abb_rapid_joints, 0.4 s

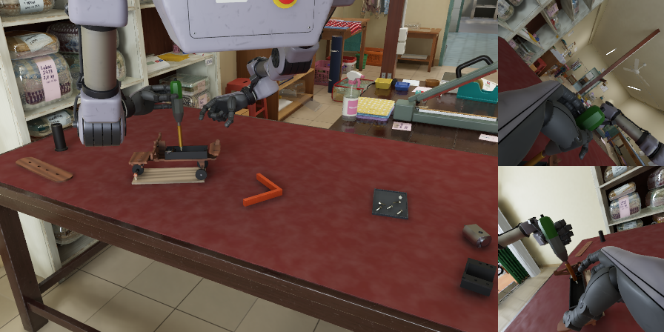R joints 41 1 37 67 -91 -38, 515 -63 939, -61 58 -54, 65 75 6, 51, tips 15 2 124, 25 91 125, 5 44 74, -11 40 66, -27 38 59. L joints 14 7 80 97 -69 1, 515 58 1040, -26 -97 0, -97 26 -5, 27, tips 15 -25 124, 22 -67 125, 5 -67 125, -13 -66 121, -31 -61 109. Torso joints 593. Base. Camera -755 219 1391, 86 -27 -43, -30 -95 -1
T_ROB_R: MoveAbsJ [41.2,0.9,36.6,66.6,-91.4,-37.8], vmax, fine, tool0;
T_ROB_R: g_MoveTo 50.6;
T_ROB_R: Set_thumb [15.2,1.8,123.8];
T_ROB_R: Set_index [24.6,91.3,125.1];
T_ROB_R: Set_middle [5.0,43.7,74.2];
T_ROB_R: Set_ring [-11.3,40.2,65.9];
T_ROB_R: Set_little [-27.1,37.9,59.2];
T_ROB_L: MoveAbsJ [13.7,6.9,80.3,97.3,-68.9,1.3], vmax, fine, tool0;
T_ROB_L: g_MoveTo 27.0;
T_ROB_L: Set_thumb [15.4,-24.6,124.3];
T_ROB_L: Set_index [22.2,-66.6,125.3];
T_ROB_L: Set_middle [5.0,-66.5,125.0];
T_ROB_L: Set_ring [-12.5,-66.5,121.4];
T_ROB_L: Set_little [-30.9,-60.8,109.4];
Set_torso [592.5];
Set_base [0.0,0.0,0.0];

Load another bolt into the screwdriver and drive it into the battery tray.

T_ROB_R: MoveAbsJ [42.4,-4.6,42.6,51.0,-96.8,-58.0], vmax, fine, tool0;
T_ROB_R: g_MoveTo 71.1;
T_ROB_R: Set_thumb [15.1,-12.0,123.2];
T_ROB_R: Set_index [26.0,105.2,124.4];
T_ROB_R: Set_middle [5.0,43.7,74.3];
T_ROB_R: Set_ring [-11.4,40.3,65.4];
T_ROB_R: Set_little [-27.3,37.8,59.0];
T_ROB_L: MoveAbsJ [13.9,6.7,78.5,97.6,-69.1,-0.4], vmax, fine, tool0;
T_ROB_L: g_MoveTo 12.4;
T_ROB_L: Set_thumb [19.7,-56.6,112.4];
T_ROB_L: Set_index [21.2,-46.6,118.3];
T_ROB_L: Set_middle [5.0,-57.6,121.4];
T_ROB_L: Set_ring [-14.5,-63.6,120.7];
T_ROB_L: Set_little [-33.1,-60.4,109.5];
Set_base [0.1,-0.1,0.0];
